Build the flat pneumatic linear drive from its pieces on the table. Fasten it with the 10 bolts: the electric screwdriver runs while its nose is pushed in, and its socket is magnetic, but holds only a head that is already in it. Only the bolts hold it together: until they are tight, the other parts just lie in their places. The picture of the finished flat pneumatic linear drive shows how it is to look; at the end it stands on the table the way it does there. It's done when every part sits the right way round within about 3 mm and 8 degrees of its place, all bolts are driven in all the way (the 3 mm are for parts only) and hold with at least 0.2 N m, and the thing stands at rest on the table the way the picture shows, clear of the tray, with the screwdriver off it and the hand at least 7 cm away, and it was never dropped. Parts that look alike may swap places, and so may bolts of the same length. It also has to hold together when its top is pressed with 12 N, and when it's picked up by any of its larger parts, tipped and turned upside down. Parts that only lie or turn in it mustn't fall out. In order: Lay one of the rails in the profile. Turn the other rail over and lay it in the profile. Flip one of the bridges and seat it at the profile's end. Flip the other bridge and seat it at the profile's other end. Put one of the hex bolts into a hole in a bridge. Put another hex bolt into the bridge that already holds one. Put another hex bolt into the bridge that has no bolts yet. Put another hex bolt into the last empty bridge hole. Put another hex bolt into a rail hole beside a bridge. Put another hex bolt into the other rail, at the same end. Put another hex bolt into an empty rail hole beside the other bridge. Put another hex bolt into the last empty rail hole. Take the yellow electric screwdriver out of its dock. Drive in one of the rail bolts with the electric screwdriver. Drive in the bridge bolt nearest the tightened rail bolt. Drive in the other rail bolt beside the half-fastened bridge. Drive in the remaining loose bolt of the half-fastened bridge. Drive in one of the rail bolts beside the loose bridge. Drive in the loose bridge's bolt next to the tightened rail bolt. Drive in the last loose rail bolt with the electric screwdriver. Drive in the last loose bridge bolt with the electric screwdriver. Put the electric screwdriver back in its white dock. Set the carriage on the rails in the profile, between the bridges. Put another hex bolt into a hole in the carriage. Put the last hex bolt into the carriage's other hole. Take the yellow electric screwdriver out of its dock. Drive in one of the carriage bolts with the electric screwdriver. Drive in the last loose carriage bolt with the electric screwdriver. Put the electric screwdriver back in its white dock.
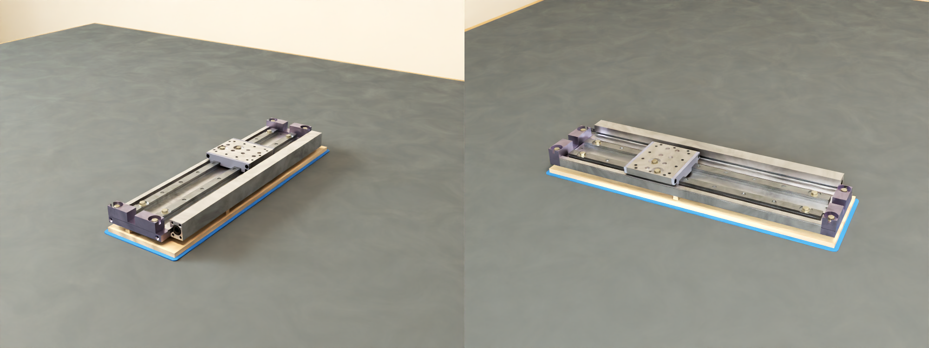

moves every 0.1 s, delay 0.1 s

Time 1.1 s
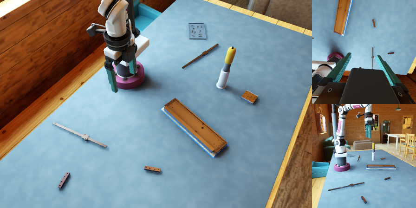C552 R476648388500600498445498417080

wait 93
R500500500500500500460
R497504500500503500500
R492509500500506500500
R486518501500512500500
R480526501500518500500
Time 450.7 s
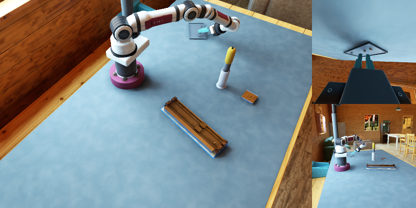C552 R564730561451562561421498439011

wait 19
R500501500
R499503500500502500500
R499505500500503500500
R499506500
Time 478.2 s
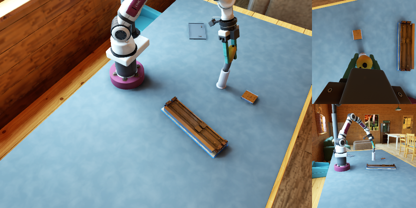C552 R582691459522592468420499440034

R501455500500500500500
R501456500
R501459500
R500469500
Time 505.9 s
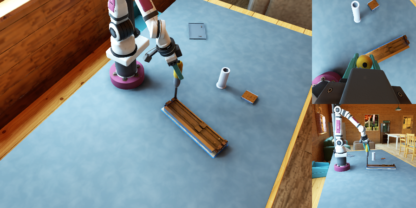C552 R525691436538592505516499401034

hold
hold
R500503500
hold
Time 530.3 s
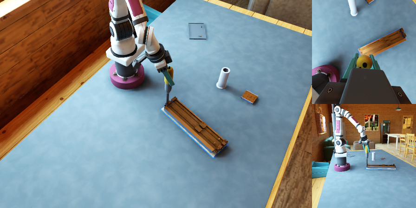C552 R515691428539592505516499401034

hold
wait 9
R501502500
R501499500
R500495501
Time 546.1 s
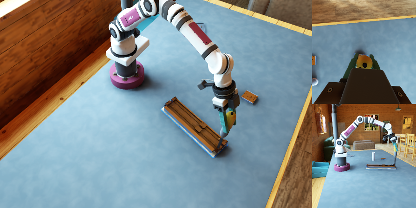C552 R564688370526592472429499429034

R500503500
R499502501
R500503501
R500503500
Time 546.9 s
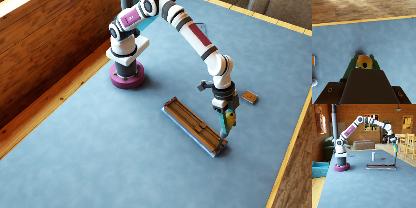C552 R564689370527592472429499429034

hold
R500503500500500500500
hold
hold
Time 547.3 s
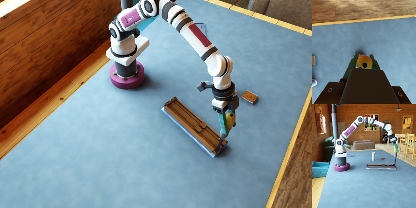C552 R564689370527592472429499429034

R500503500
hold
R500503500
R500503500
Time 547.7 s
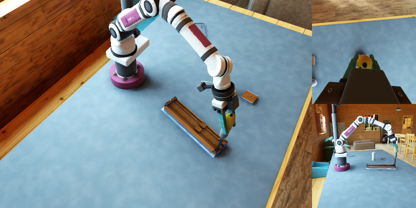C552 R564689370527592472429499429034

hold
R500503500
hold
R500503500
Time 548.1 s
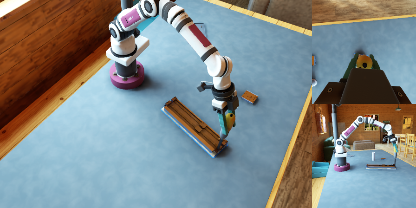C552 R564690370527592472429499429034

hold
hold
hold
hold
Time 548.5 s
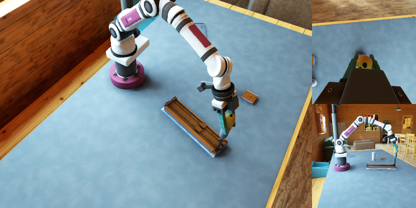C552 R564690370527592472429499429034

hold
R500503500
hold
R500503500
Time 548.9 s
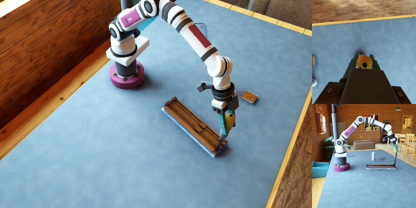C552 R564690370527592472429499429034

hold
R500503500
hold
R500503500
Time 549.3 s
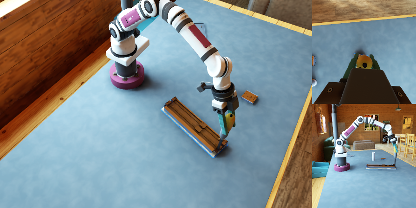C552 R564690370527592472429499429034

hold
R500503500
hold
R500503500
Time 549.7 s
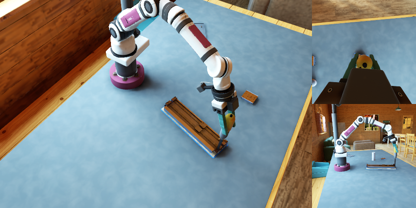C552 R564690370527592472429499429034

hold
R500503500
hold
R500503500
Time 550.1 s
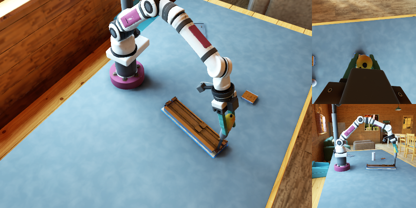C552 R564690370527592472429499429034

hold
R500503500
hold
R500503500
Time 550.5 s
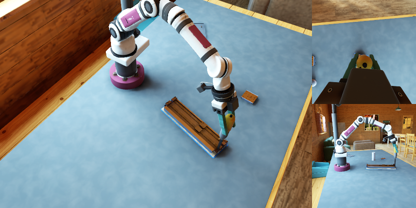C552 R564690370527592472429499429034

hold
R500503500
hold
R500503500
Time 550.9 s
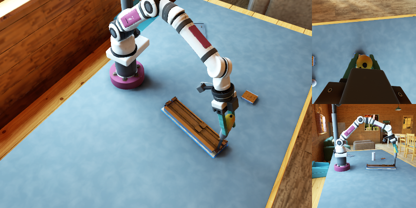C552 R564691370527592472429499429034

hold
R500503500
hold
hold
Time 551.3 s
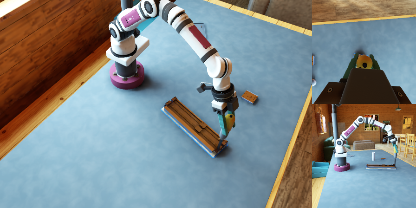C552 R564691370527592472430499429034

R500503500
hold
R500504500
hold
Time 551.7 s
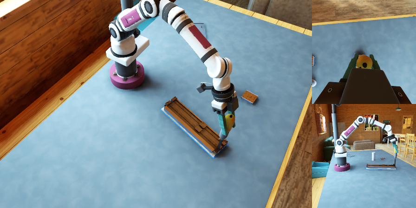C552 R564691370527592472429499429034

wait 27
R500502500
R500499500
R500495500
R500491501
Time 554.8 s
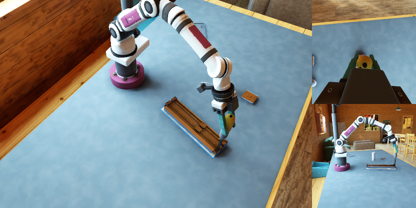C552 R564690370527592472429499429034

R502487505
R503486511
R505491518
R506496523
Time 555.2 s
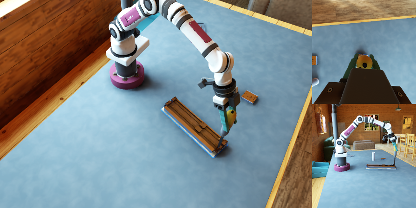C552 R564686372527592472429499429034

R506502521
R505505516
R503506509
R501506504
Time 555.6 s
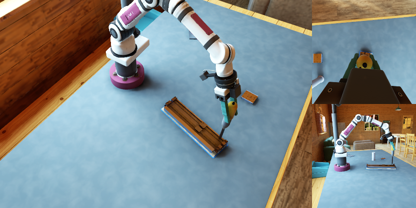C552 R567687380527592472429499429034

R500505501
R500504500
R499503500
R499502500
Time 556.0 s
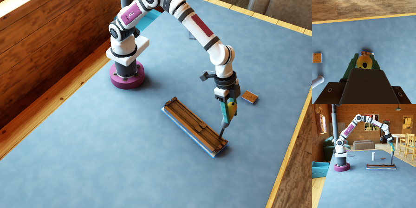C552 R567689381527592472429499429034

R500503500
R500503500
hold
R499503500
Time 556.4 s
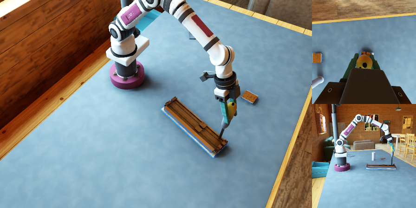C552 R567689381527592472429499429034

R500504500
hold
R500504500
hold
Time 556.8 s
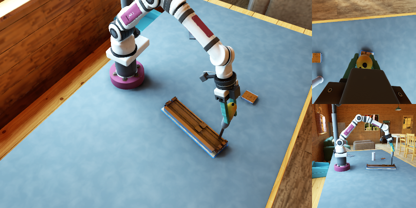C552 R567690381526592472429498429034

hold
R500503500
hold
hold
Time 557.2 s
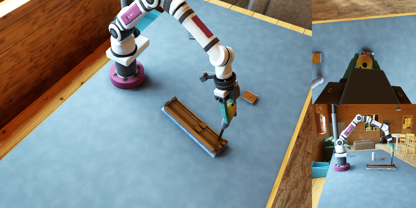C552 R567690381527592472429499429034

R500503500
R500504500
hold
hold
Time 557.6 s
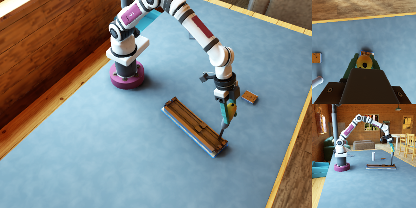C552 R567690381527592472429499429034

hold
hold
hold
hold
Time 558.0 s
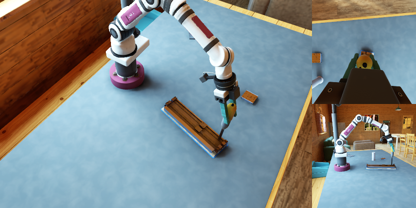C552 R567691381527592472429499429034

hold
hold
hold
R500503500
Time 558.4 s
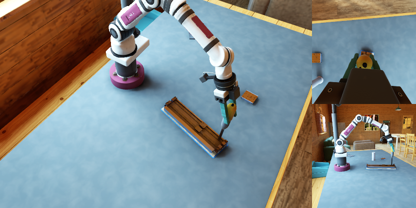C552 R567691381527592472429499429034

R500504500
hold
hold
hold
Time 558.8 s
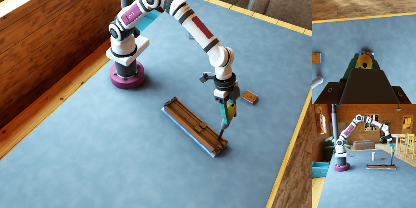C552 R567691381527592472429499429034

hold
hold
R500504500
hold
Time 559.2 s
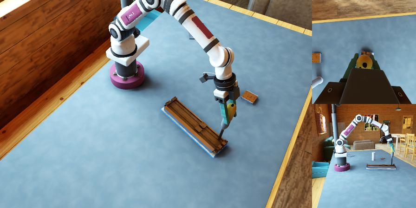C552 R567691381527592472429499429034

hold
hold
hold
hold
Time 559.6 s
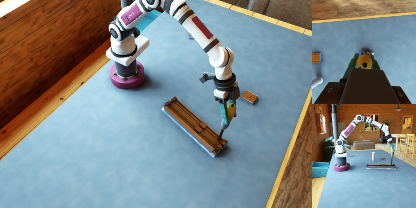C552 R567691381527592472429499429034

hold
hold
hold
R500503500
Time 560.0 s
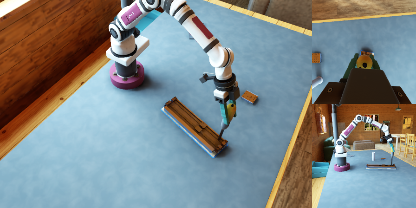C552 R567691381527592472429499429034

hold
hold
R500503500
hold
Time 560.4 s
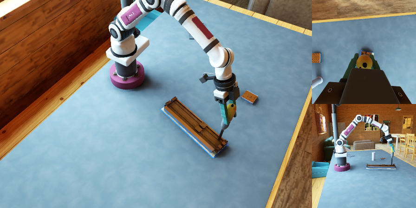C552 R567691381527592472429499429034

R500504500
hold
hold
hold
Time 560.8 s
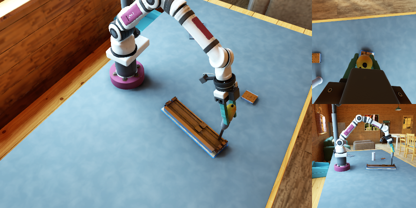C552 R567692381527592472429499429034

hold
hold
hold
R500503500
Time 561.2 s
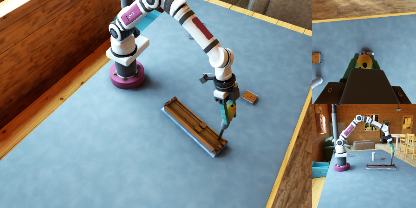C552 R567692381527592472430499429034

hold
hold
hold
R500504500
hold
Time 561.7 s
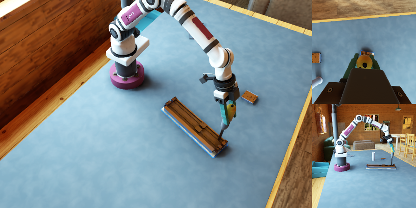C552 R567692381527592472429499429034

hold
hold
hold
hold
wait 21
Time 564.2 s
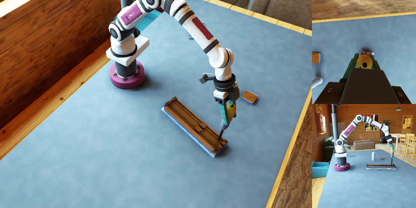C552 R567692381527592472429499429034

R500501500
R500499500
R500495500
R500490500
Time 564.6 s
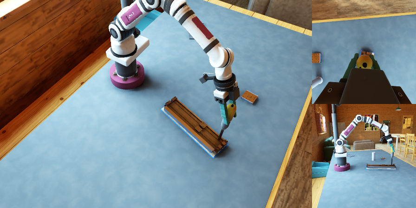C552 R567691381527592472429499429034

R504485498
R508485496
R512491493
R514498492
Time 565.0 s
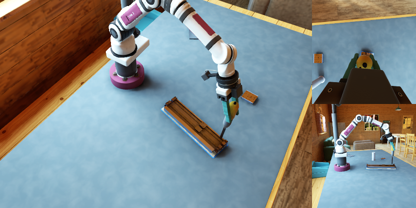C552 R569687380526592472429499429034

R511502494
R506503497
R502504499
R500504500
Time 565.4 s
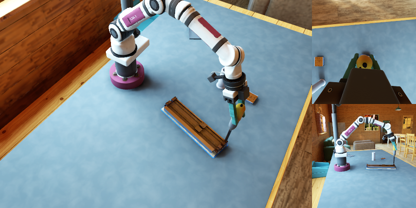C552 R573687378526592472429499429034

R500503500
R500502500
R500503500
hold
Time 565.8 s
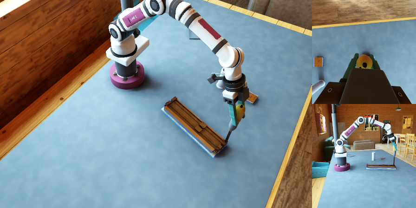C552 R573688378527592472429499429034

R500503500
hold
R500504500
hold
R499504500
R499504500
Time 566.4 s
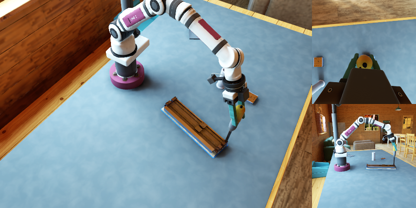C552 R573689378527592472429499429034

R500503500
hold
R500503500
R500504500
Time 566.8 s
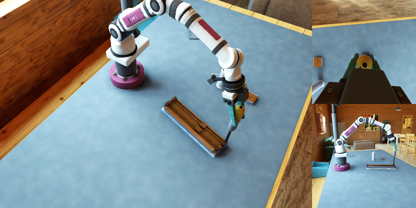C552 R573689378527592472429499429034

hold
hold
hold
R500504500
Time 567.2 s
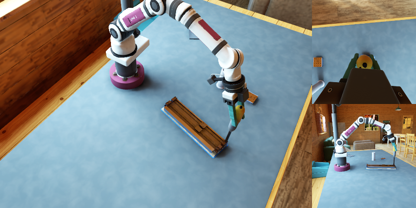C552 R573689378527592472429499429034

hold
hold
hold
hold
